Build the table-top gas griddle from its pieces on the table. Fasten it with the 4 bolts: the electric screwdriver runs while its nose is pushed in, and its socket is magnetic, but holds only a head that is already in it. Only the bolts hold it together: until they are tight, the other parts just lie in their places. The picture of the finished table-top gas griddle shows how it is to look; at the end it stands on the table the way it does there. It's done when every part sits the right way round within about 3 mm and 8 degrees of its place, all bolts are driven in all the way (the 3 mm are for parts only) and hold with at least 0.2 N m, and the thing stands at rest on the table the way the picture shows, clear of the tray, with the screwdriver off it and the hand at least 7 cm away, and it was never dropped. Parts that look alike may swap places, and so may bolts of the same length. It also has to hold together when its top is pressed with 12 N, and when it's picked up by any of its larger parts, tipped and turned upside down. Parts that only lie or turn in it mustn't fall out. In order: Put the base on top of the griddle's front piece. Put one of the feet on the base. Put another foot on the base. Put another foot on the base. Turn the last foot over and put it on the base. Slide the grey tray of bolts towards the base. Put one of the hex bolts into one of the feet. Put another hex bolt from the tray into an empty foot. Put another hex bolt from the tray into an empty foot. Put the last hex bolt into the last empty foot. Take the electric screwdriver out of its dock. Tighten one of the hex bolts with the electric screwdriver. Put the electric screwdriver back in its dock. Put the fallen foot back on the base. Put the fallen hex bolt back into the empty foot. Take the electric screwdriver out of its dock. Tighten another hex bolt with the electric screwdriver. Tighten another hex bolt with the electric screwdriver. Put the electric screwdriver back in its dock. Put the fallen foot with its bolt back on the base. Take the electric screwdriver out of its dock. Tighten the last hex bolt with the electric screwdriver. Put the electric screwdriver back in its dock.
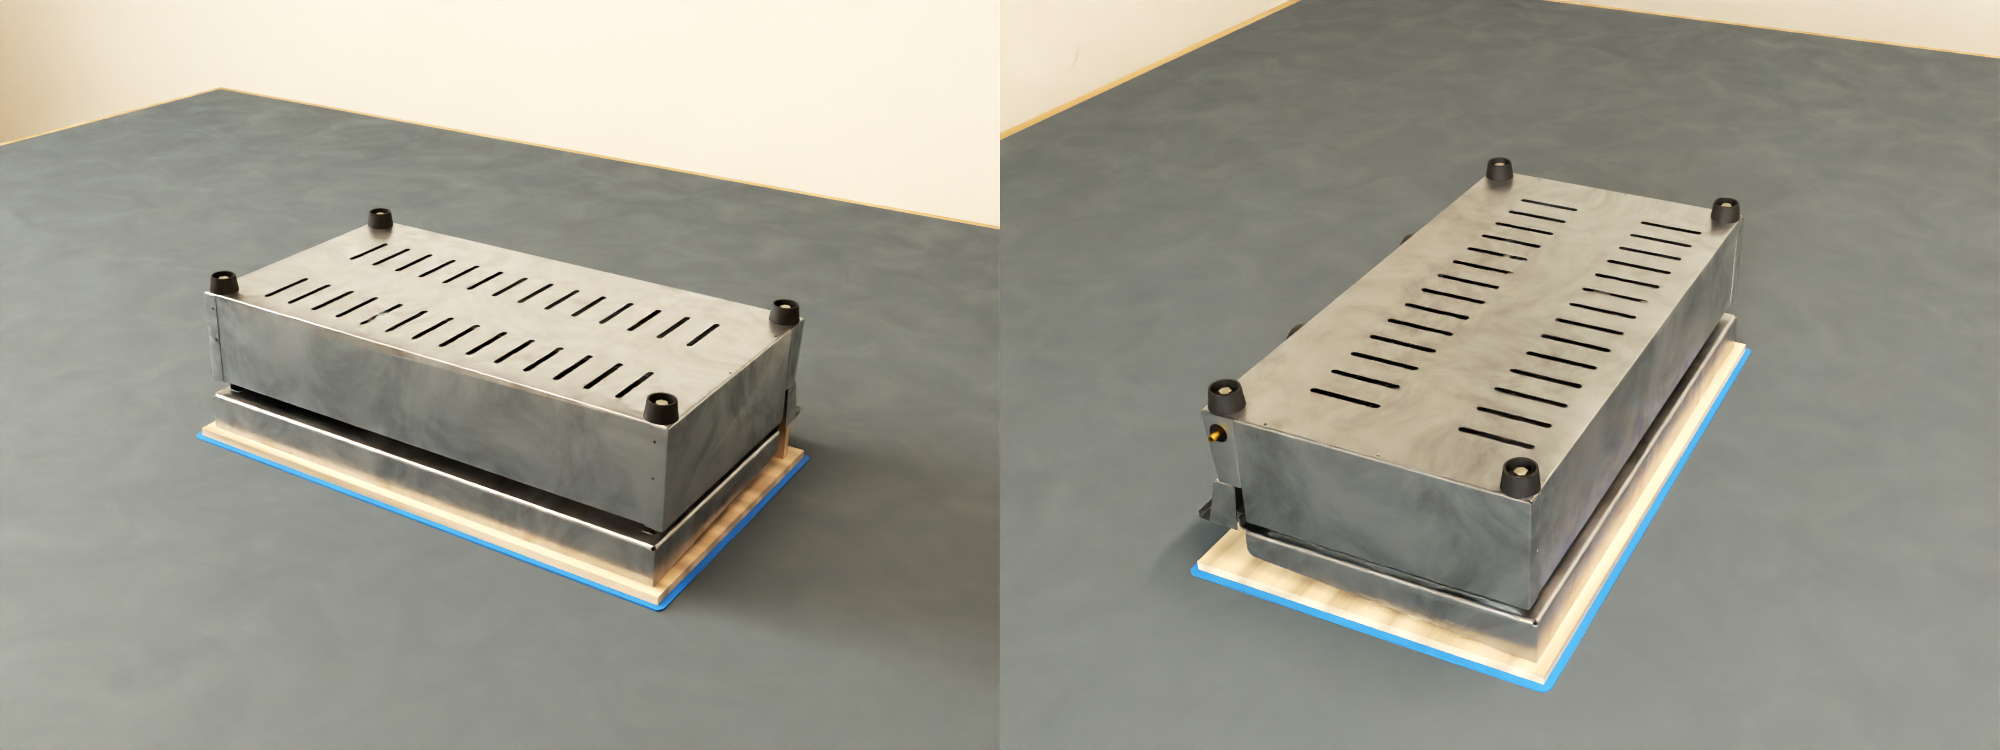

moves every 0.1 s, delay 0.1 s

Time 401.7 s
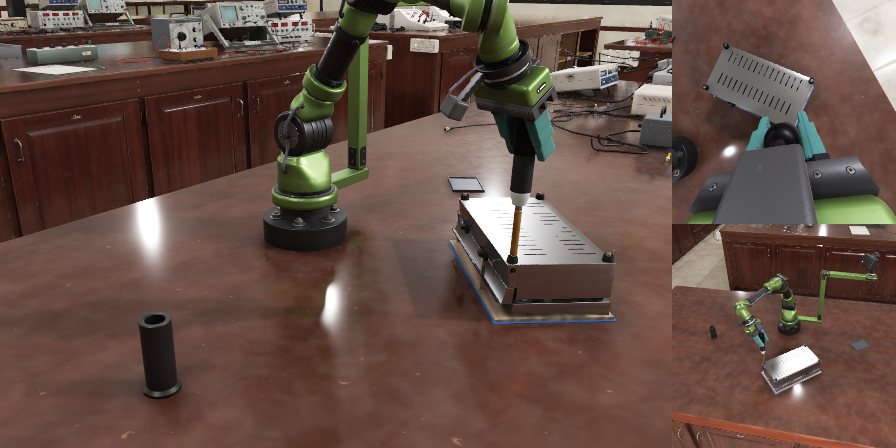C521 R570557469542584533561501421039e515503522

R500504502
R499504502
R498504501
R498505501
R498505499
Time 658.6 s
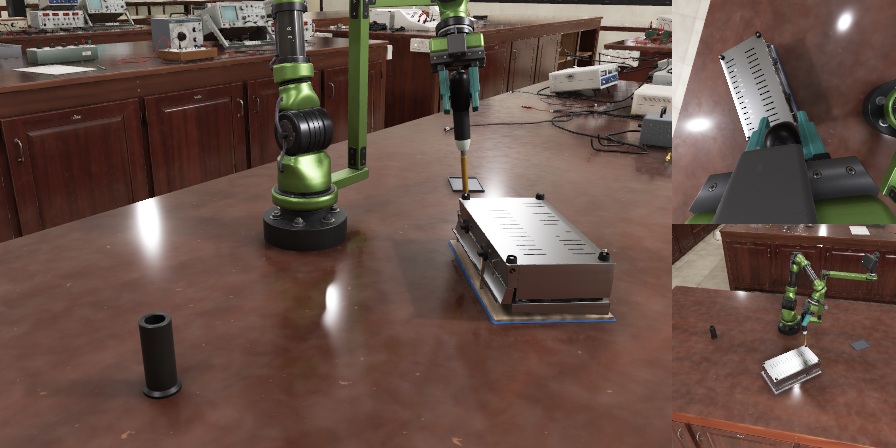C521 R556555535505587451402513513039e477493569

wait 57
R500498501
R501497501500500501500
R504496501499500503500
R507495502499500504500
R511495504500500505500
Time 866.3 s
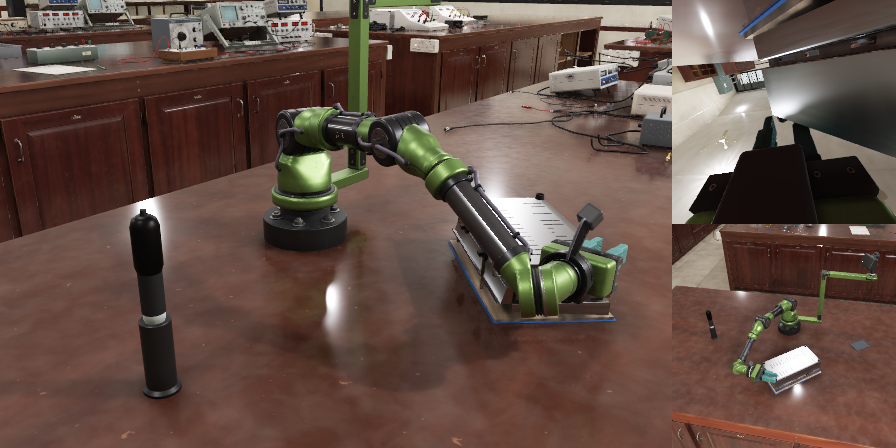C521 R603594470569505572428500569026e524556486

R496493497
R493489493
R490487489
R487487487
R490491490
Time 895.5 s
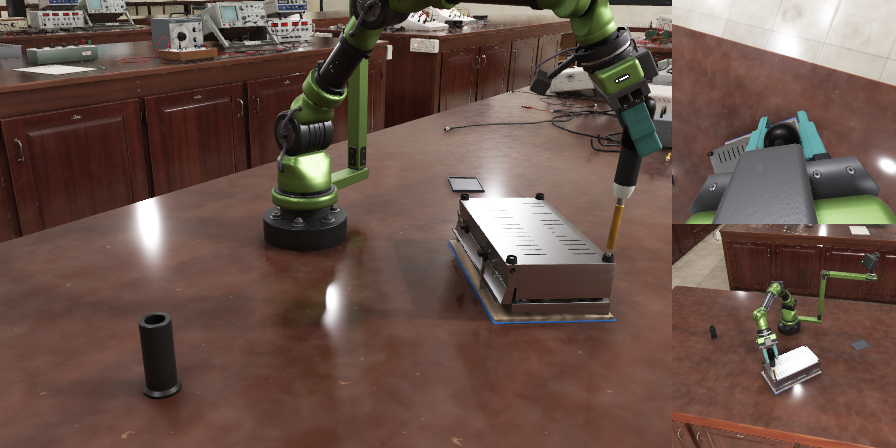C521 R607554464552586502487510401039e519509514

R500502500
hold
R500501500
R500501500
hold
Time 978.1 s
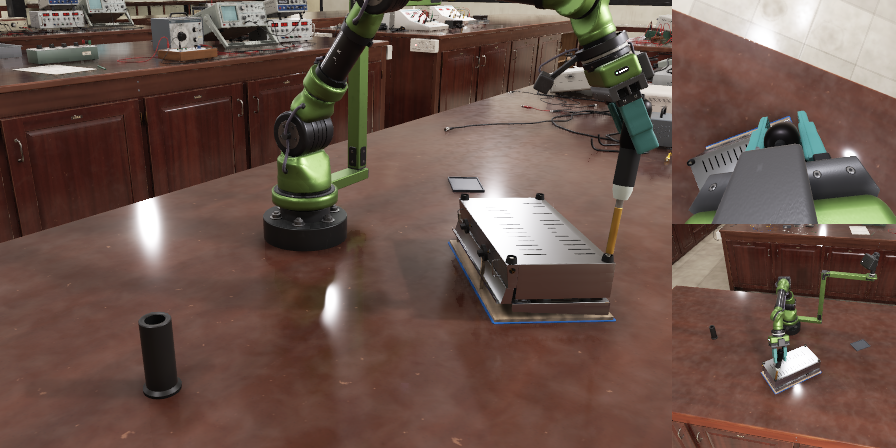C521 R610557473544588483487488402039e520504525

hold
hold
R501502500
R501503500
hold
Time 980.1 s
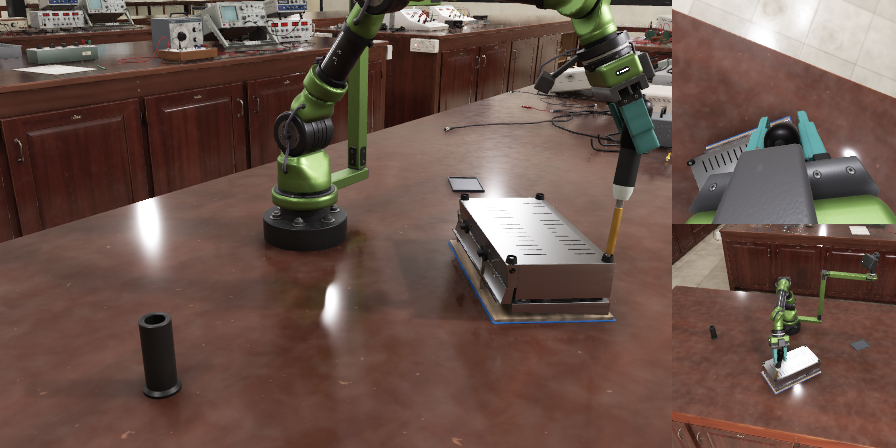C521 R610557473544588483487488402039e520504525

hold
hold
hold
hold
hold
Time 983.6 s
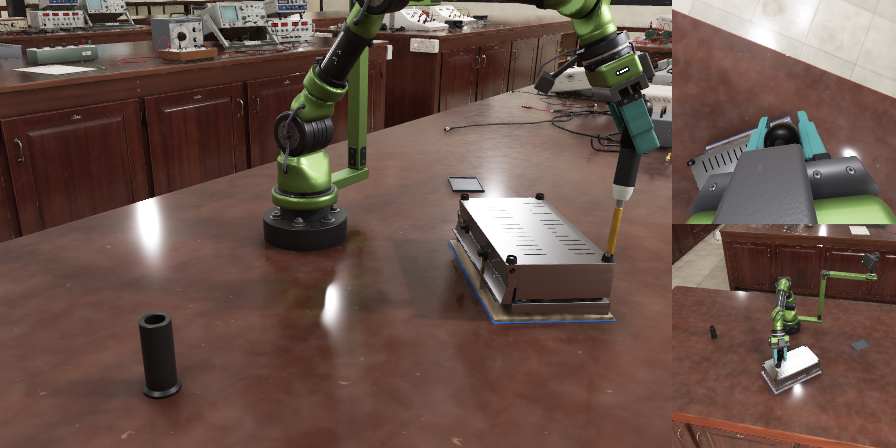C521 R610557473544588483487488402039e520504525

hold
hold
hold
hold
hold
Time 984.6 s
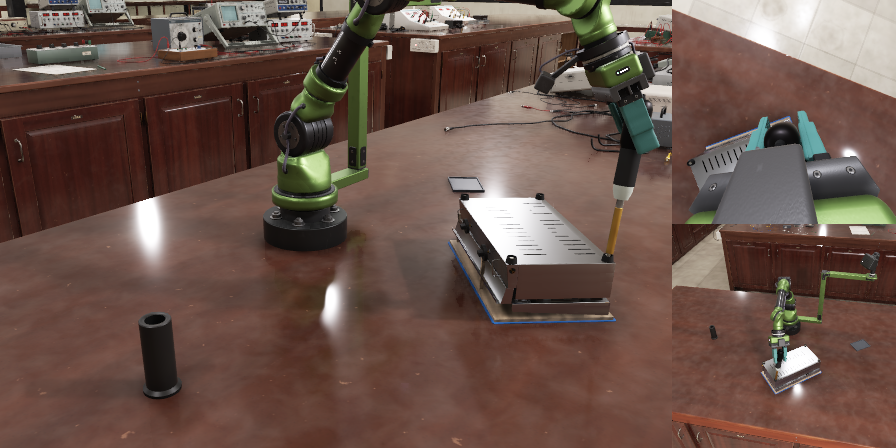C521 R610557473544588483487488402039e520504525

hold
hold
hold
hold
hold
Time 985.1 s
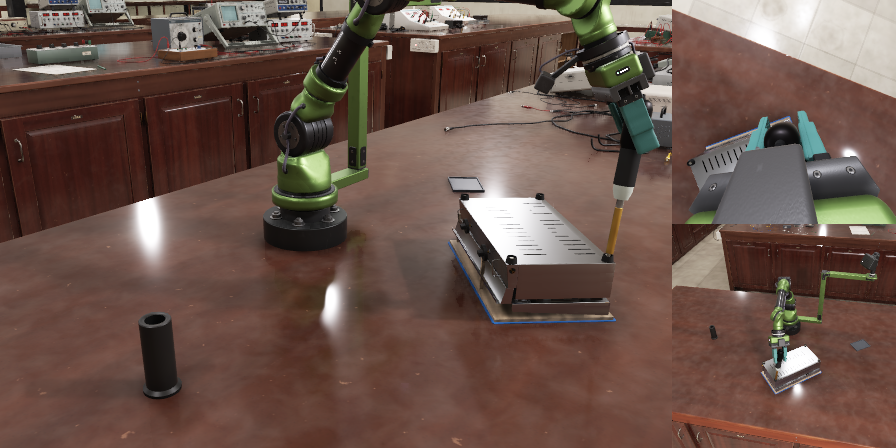C521 R610557473544588483487488402039e520504525

hold
hold
hold
hold
hold
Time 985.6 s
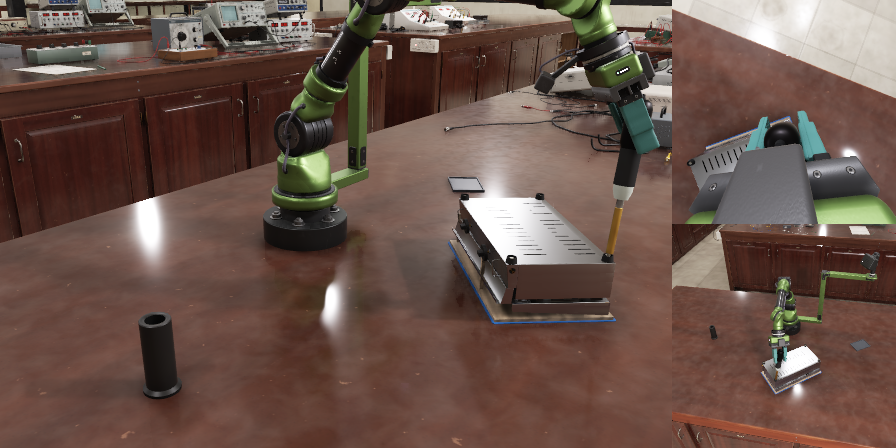C521 R610557473544588483487488402039e520504525

hold
hold
hold
hold
hold
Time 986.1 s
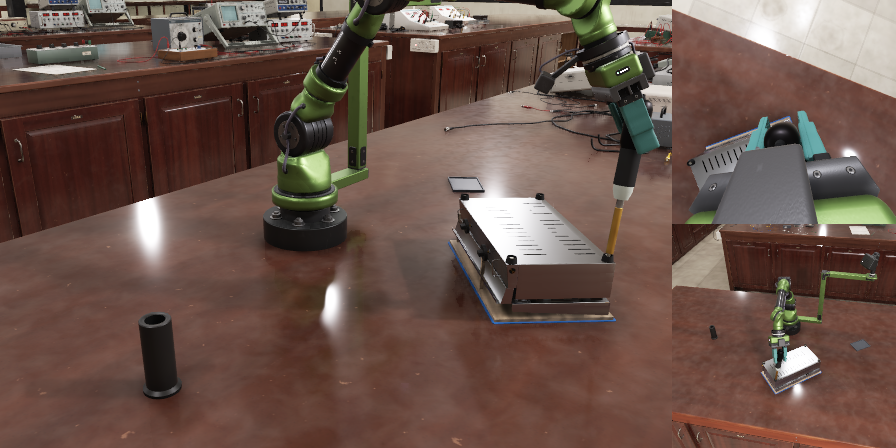C521 R610557473544588483487488402039e520504525

hold
hold
hold
hold
hold
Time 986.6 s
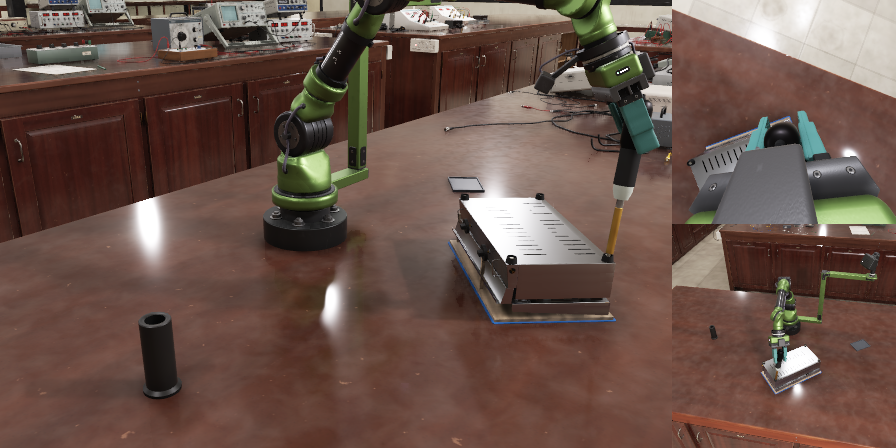C521 R610557473544588483487488402039e520504525

hold
hold
hold
hold
hold
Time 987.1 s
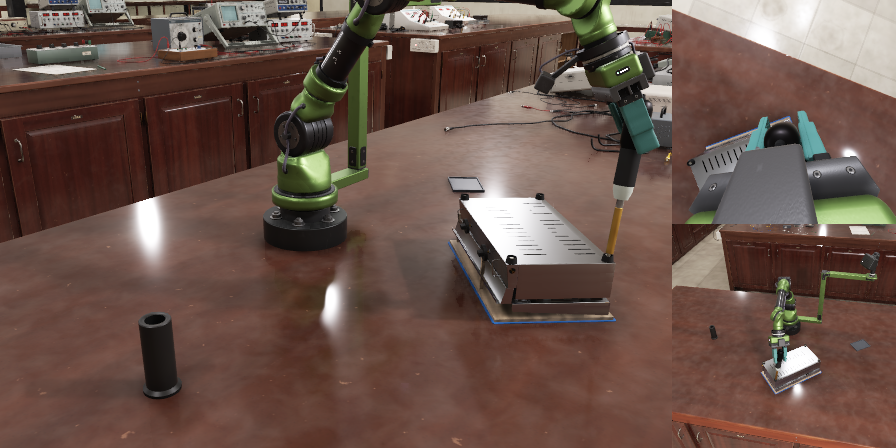C521 R610557473544588483487488402039e520504525

hold
hold
hold
hold
hold
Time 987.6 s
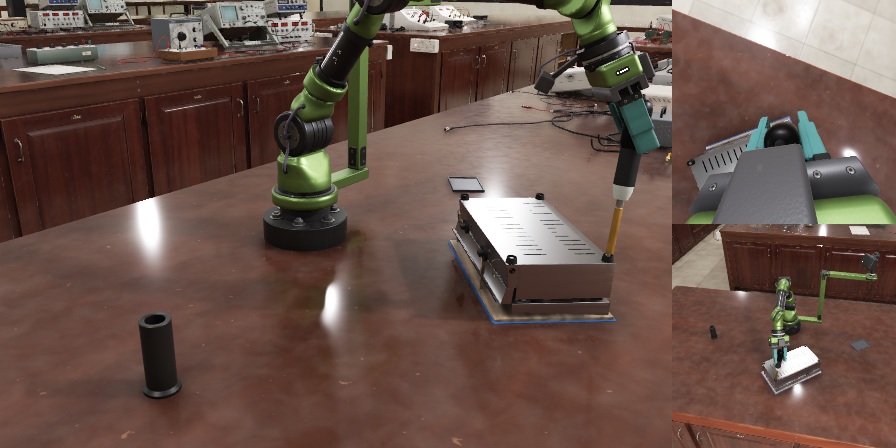C521 R610557473544588483487488402039e520504525

hold
hold
hold
hold
hold
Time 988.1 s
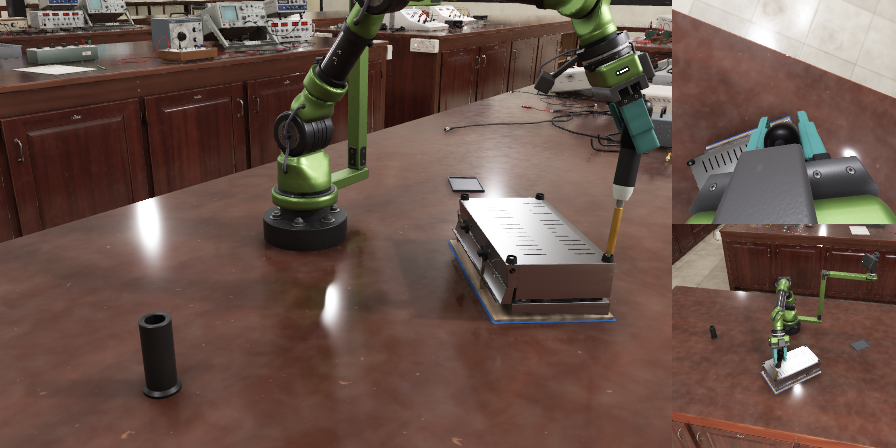C521 R610557473544588483487488402039e520504525

hold
hold
hold
hold
hold
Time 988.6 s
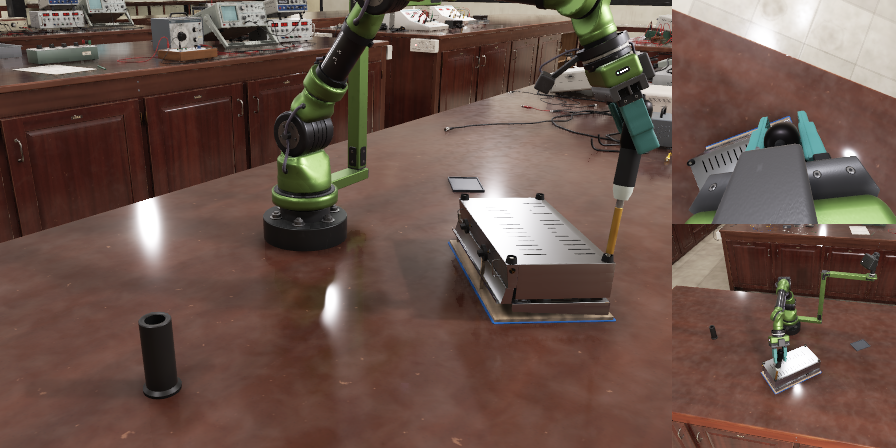C521 R610557473544588483487488402039e520504525

hold
hold
hold
hold
hold
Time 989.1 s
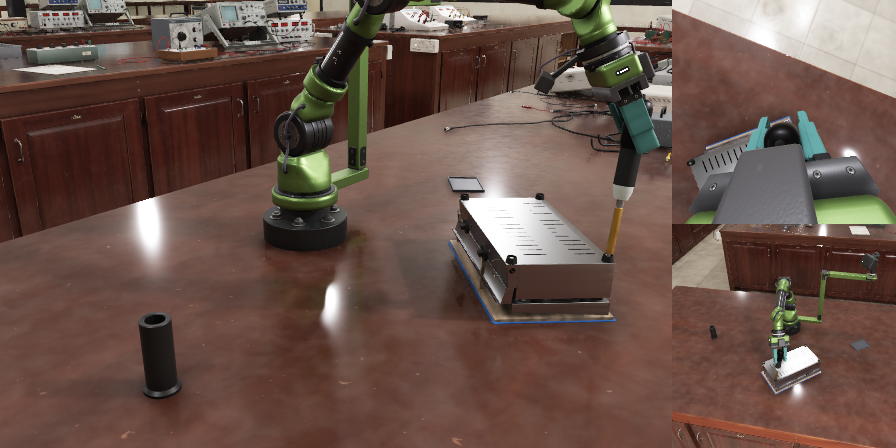C521 R610557473544588483487488402039e520504525

hold
hold
hold
hold
hold
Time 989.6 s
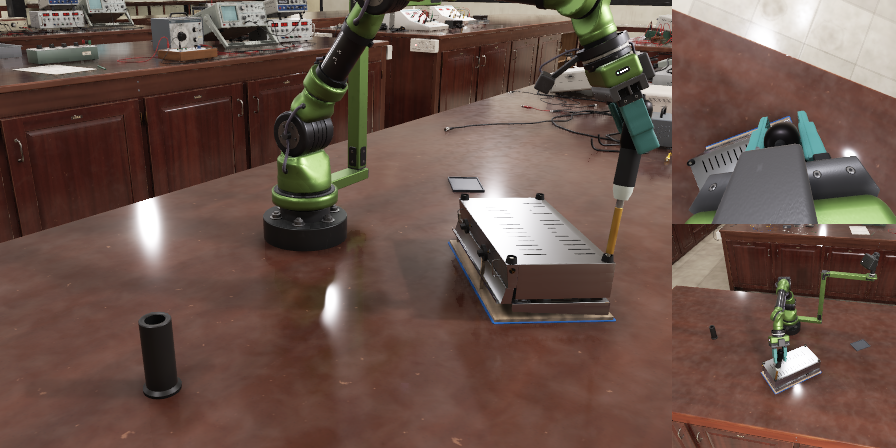C521 R610557473544588483487488402039e520504525

hold
hold
hold
hold
hold
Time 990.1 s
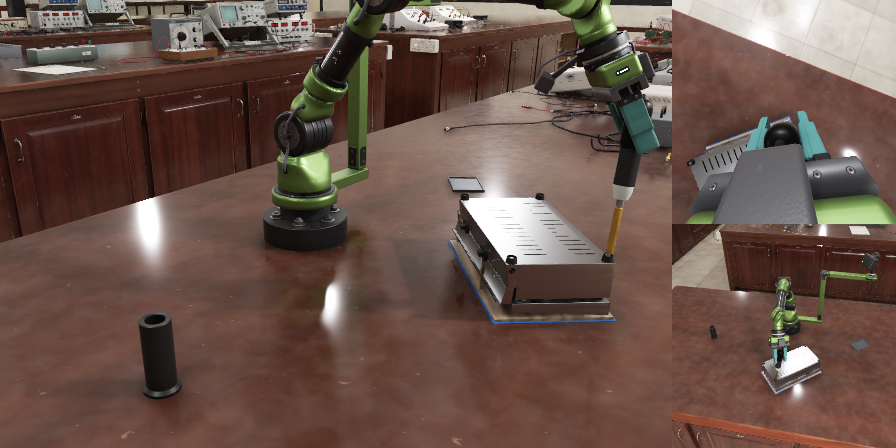C521 R610557473544588483487488402039e520504525

hold
hold
hold
R500501500
R501499501
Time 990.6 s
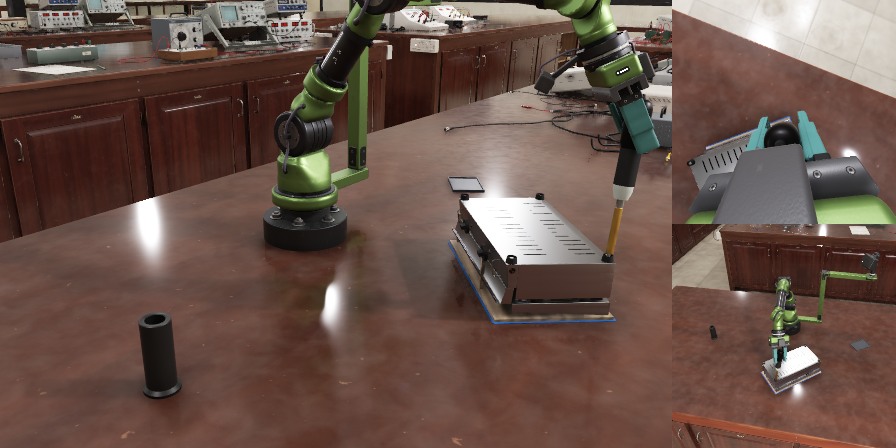C521 R610557473544588483487488402039e520504525

R501498501
R501495501
R499492500
R497490500501500498500
R494490500503500496500
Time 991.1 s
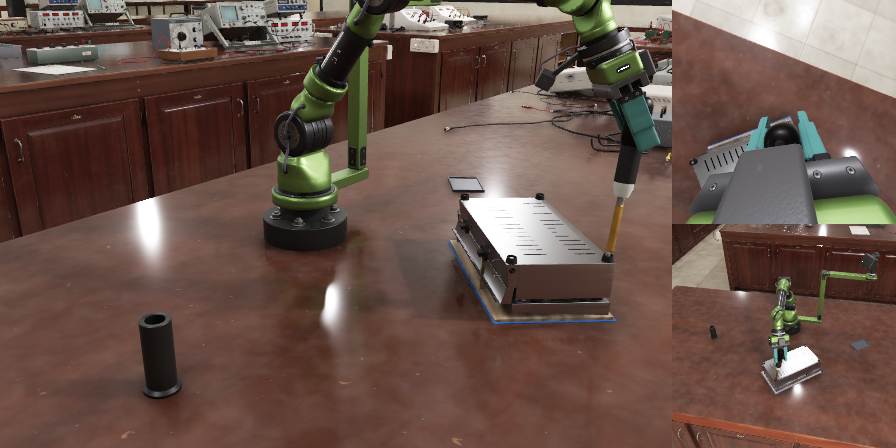C521 R610555473544588484487488401039e519504525

R492492499505500496500
R491494499506500496500
R492496499506500496500
R494497499503500497500
hold
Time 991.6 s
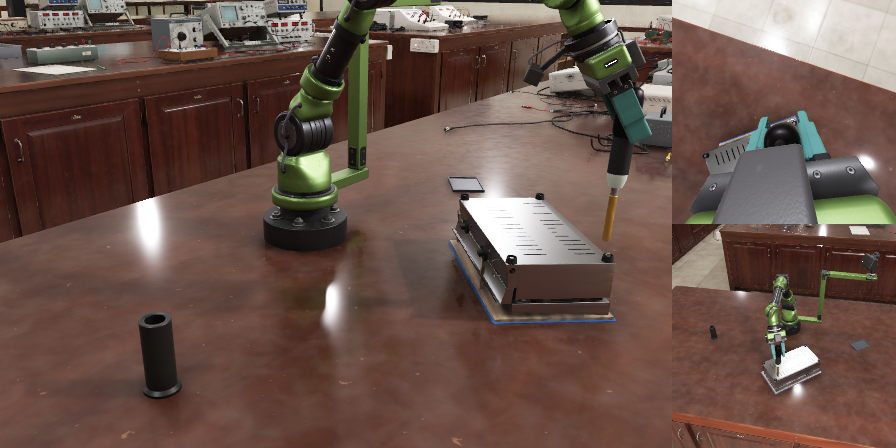C521 R606552473551586492487499401039e514502524

R499498500501500499500
hold
hold
hold
hold
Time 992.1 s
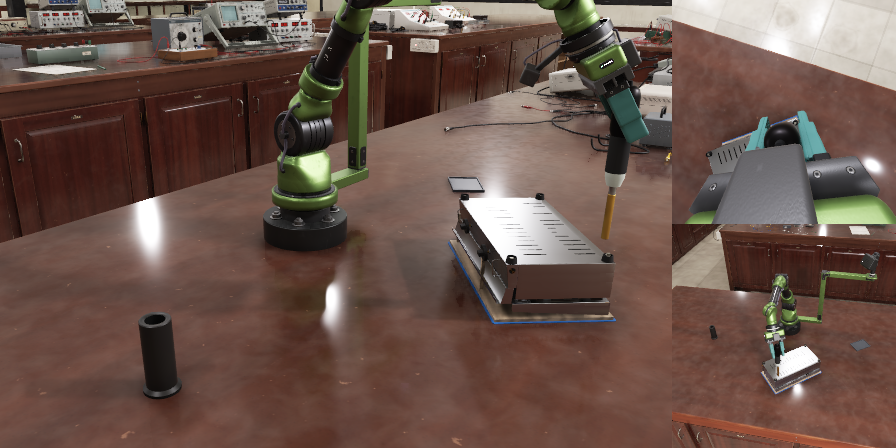C521 R606552472552585493487500401039e514502523

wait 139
R499500500
R499500500499500500500
R499500499497500499500
R499501499497500499500
R499501499497500499500
R499501499497500499500
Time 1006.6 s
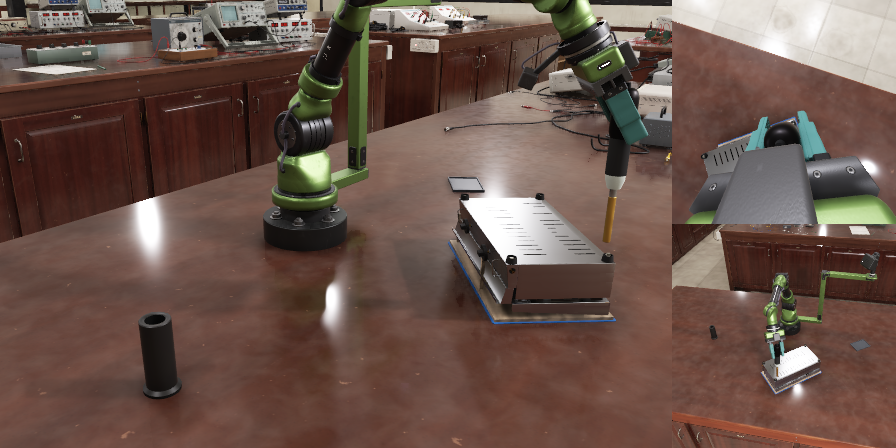C521 R605552472553584489487496401039e513501525

R499501499497500499500
hold
R499501500499500500500
R500501500499500500500
R500502500
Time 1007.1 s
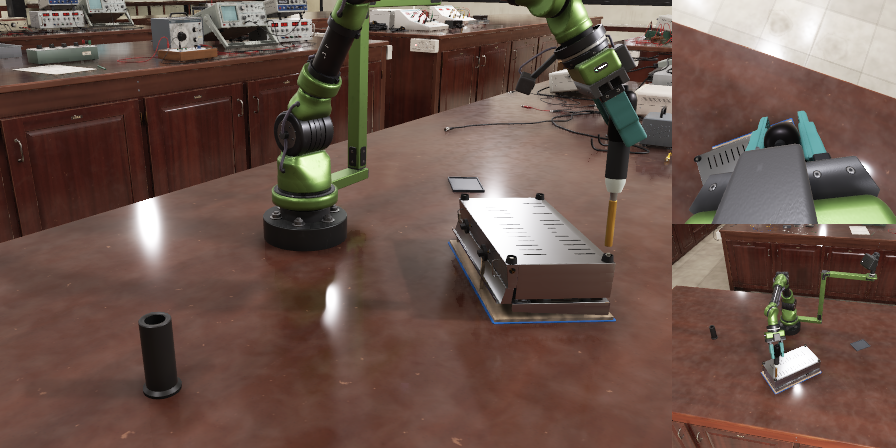C521 R605553472554583486487493401039e512500526

R500502500
R499502499
R500502499
R500501500
hold
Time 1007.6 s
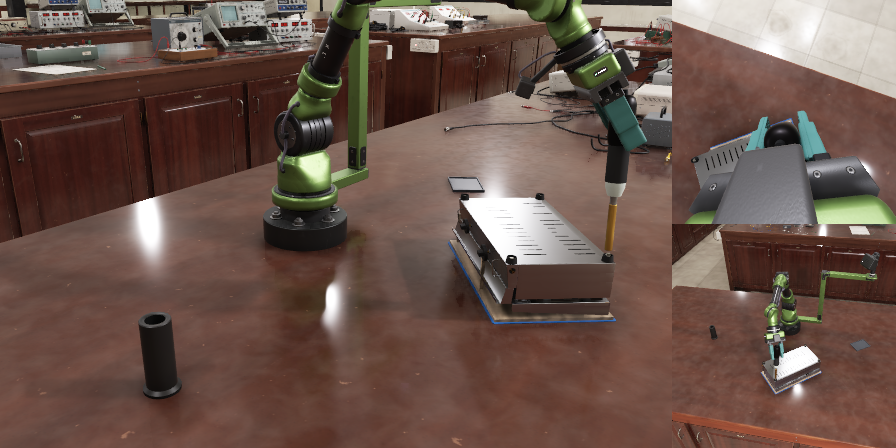C521 R605555471554583486487493401039e512500525

R500500500
R500500500
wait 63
R500500500
hold
R499500500
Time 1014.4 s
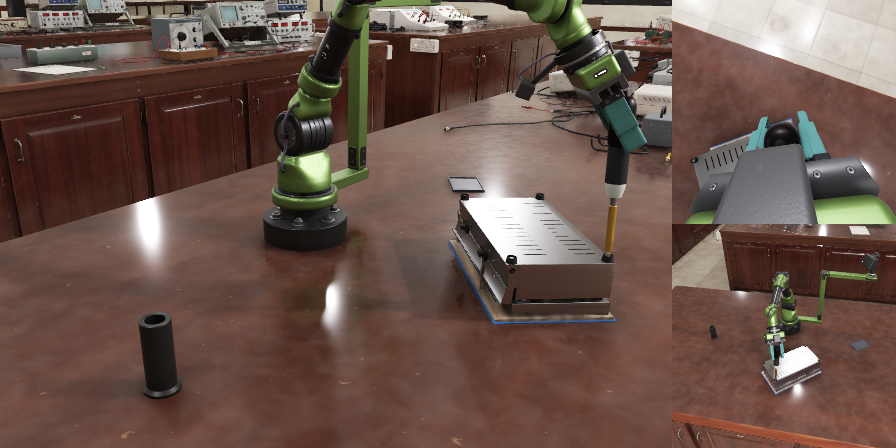C521 R605555471554583486487493401039e512500525

R499500500
R500500500
R500500500
R500500500
R500500500
R500500500
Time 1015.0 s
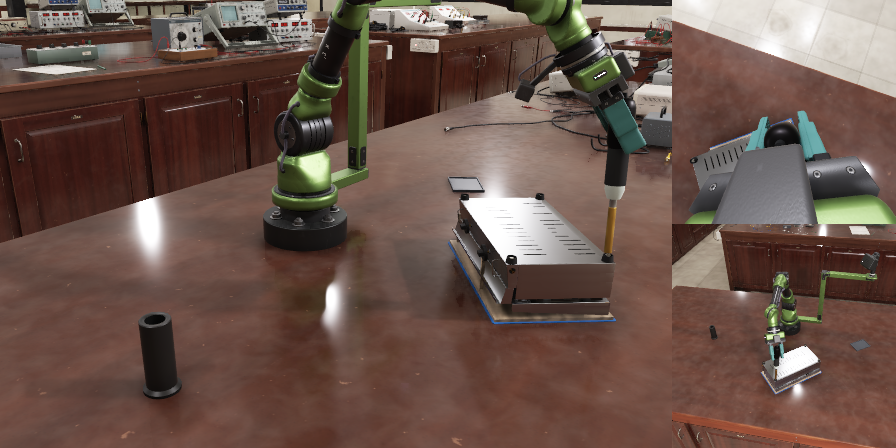C521 R605556471554583486487493401039e512500525

hold
R499501500
hold
hold
R500502499
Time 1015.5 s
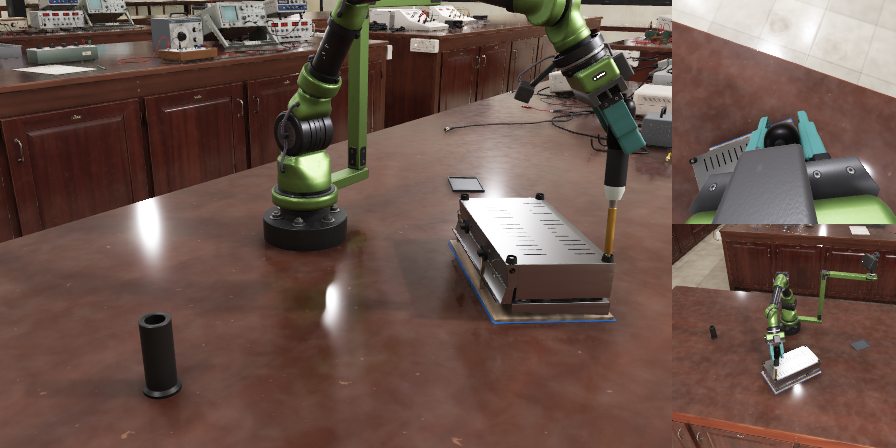C521 R605556471554583486487492401039e512500525

hold
hold
R500503500
hold
hold
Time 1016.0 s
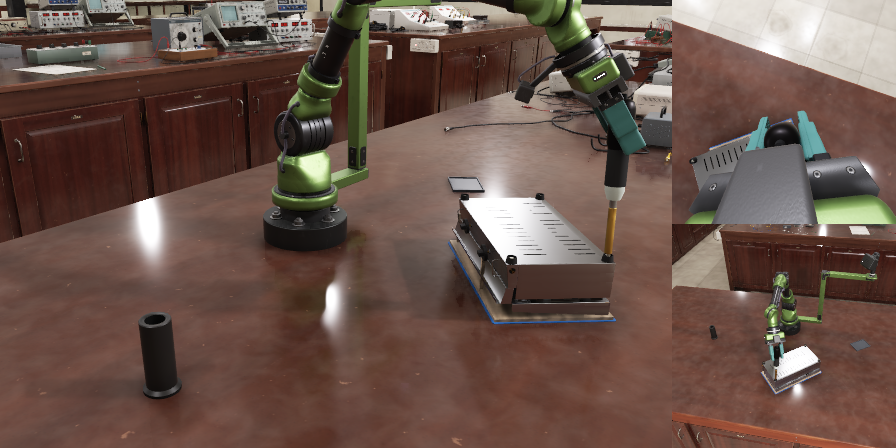C521 R605556471554583486487492401039e512500525

hold
hold
hold
hold
hold
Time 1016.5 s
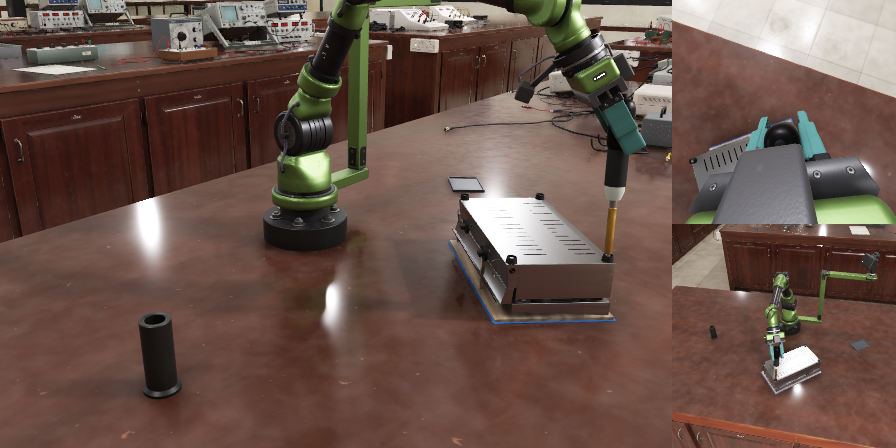C521 R605556471554583486487492401039e512500525

hold
hold
hold
hold
hold
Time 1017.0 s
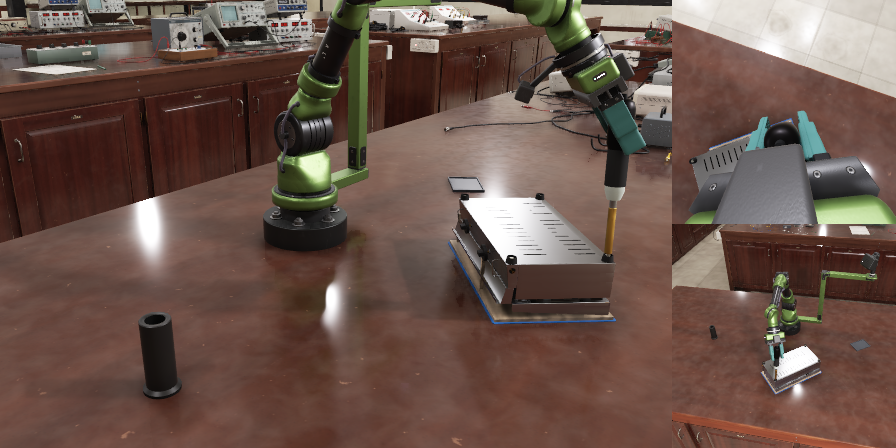C521 R605556471554583486487492401039e512500525

hold
hold
hold
hold
hold
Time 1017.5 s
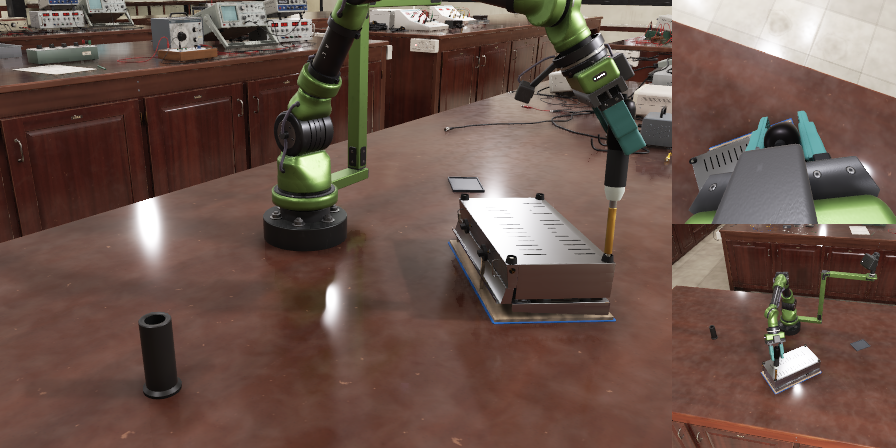C521 R605556471554583486487492401039e512500525

hold
hold
hold
hold
hold
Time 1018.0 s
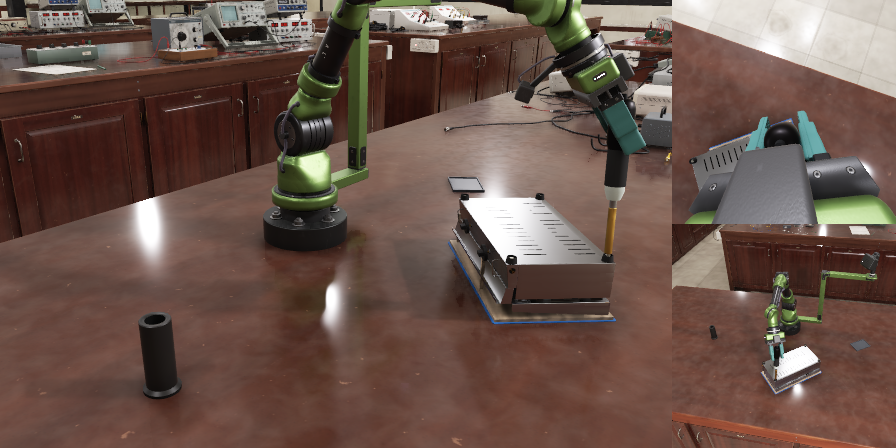C521 R605556471554583486487492401039e512500525

hold
hold
hold
hold
hold
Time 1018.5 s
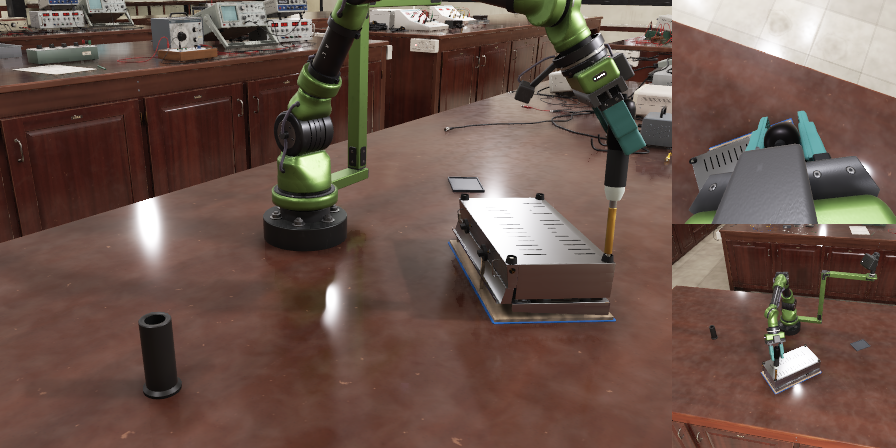C521 R605556471554583486487492401039e512500525

hold
hold
hold
hold
hold
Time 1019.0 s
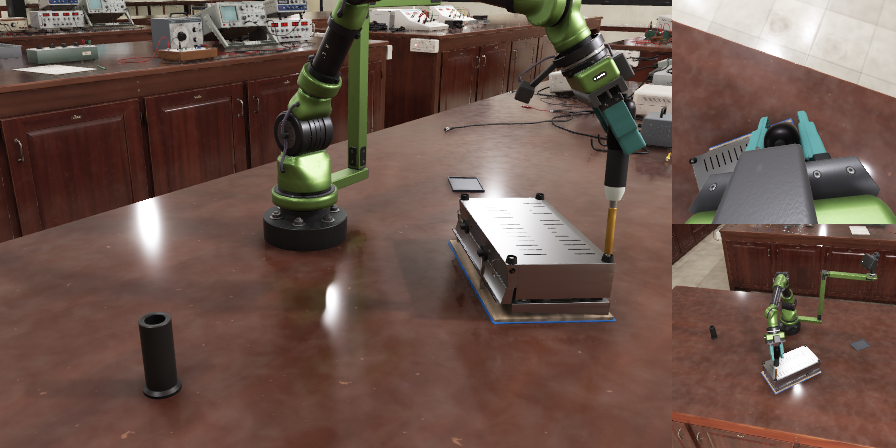C521 R605556471554583486487492401039e512500525

hold
hold
hold
hold
hold
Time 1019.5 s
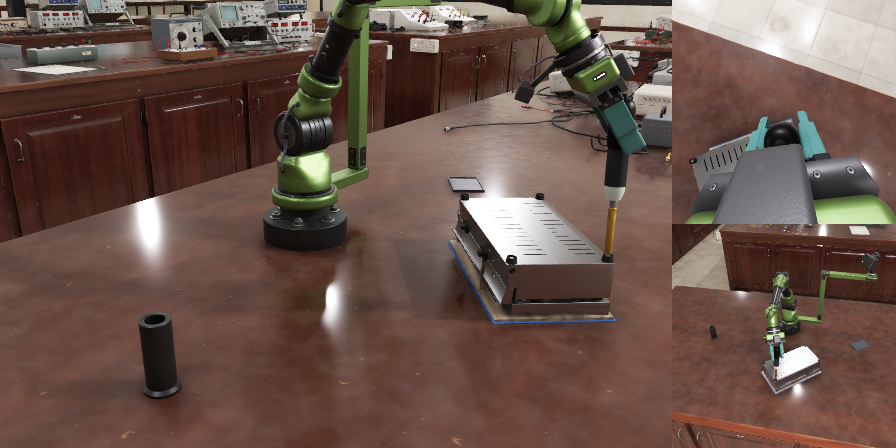C521 R605556471554583486487492401039e512500525

hold
hold
hold
hold
hold
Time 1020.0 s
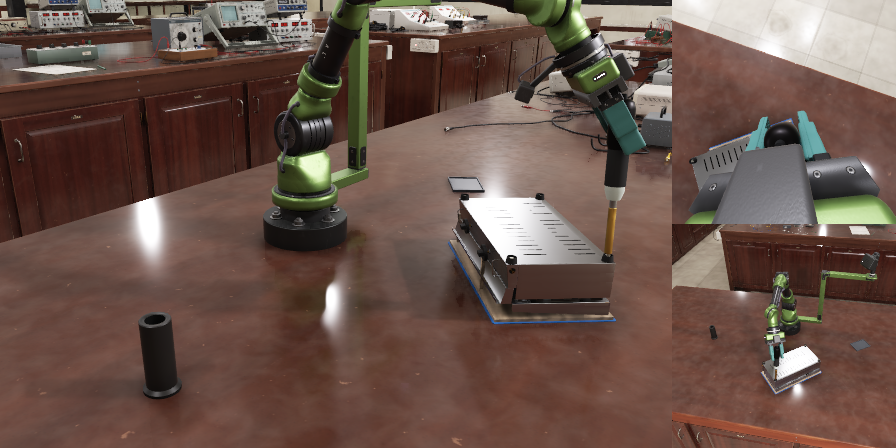C521 R605556471554583486487492401039e512500525

hold
hold
hold
hold
hold
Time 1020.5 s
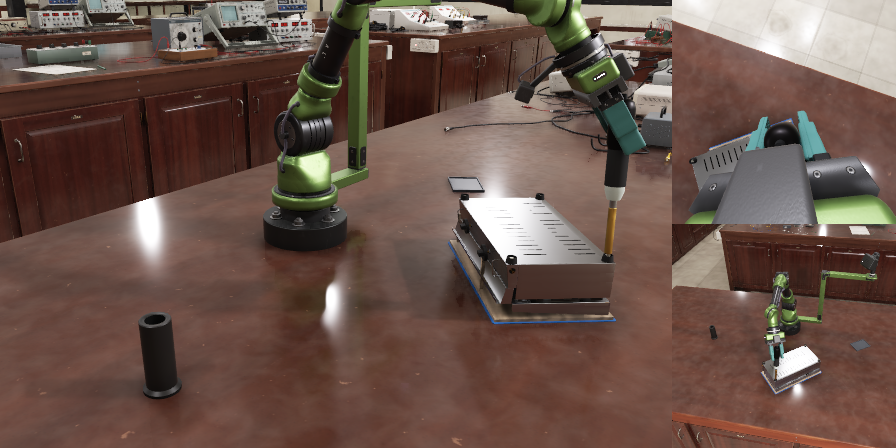C521 R605556471554583486487492401039e512500525

hold
hold
hold
hold
hold
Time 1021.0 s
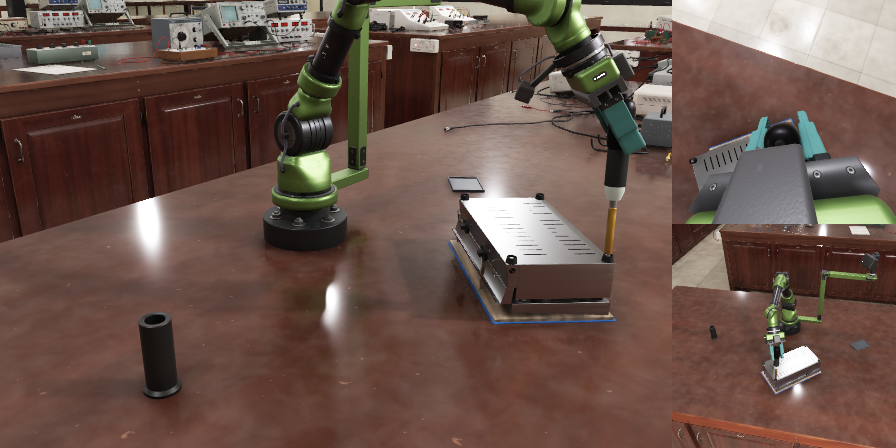C521 R605556471554583486487492401039e512500525

hold
hold
hold
R500503499
hold
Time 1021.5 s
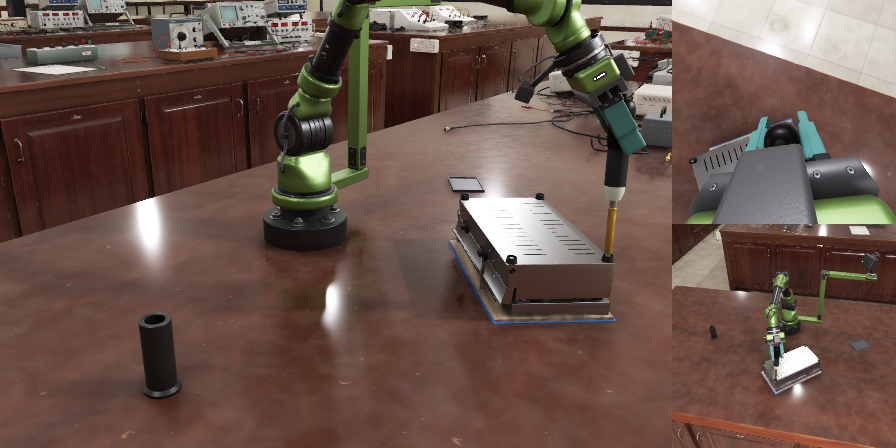C521 R605556471554583486487492401039e512500525

R500504500
R500504500
R500504499
hold
R500504500
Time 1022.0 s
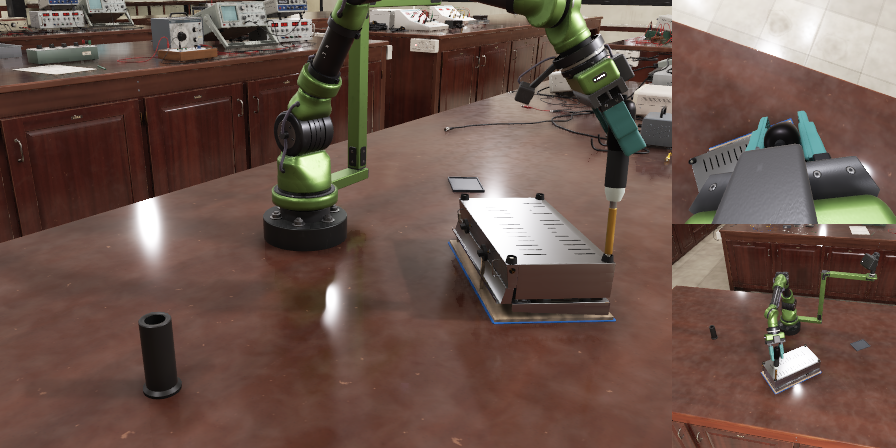C521 R605556471554583486487493401039e512500525

hold
hold
hold
hold
hold
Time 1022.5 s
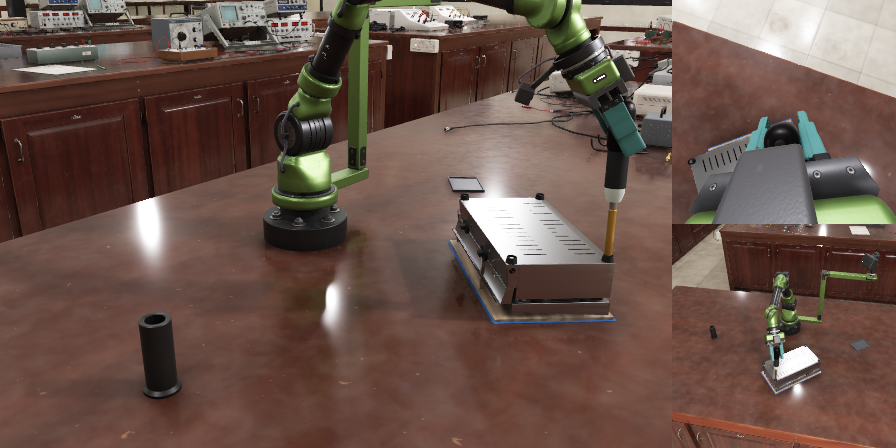C521 R605557471554583486487492401039e512500525

hold
R500502500
hold
R500501500
hold
